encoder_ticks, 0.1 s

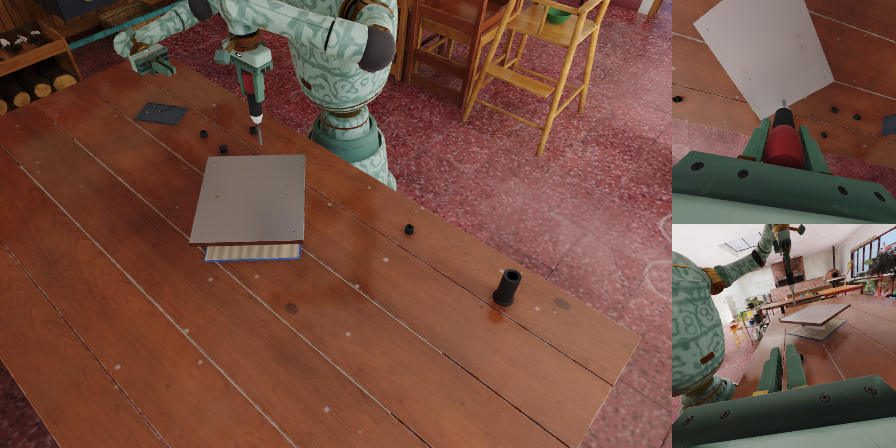R joints 64 38 -53 63 -67 108 -128, 540 -162 177, -26 97 -4, 97 26 0, 9. L joints 128 56 -94 103 -119 130 16, 481 293 318, 1 -1 -100, 25 -97 1, 37. Torso joints 245. Base. Camera 896 1238 972, -38 -55 -74, -82 57 -1
2781,2484,1446,2763,1283,3276,591,9,3505,2682,980,3214,698,3528,2231,37,245,0,0,2048

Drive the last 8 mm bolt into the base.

2780,2484,1447,2763,1283,3275,591,9,3513,2763,942,3217,671,3524,2149,0,245,0,0,2048
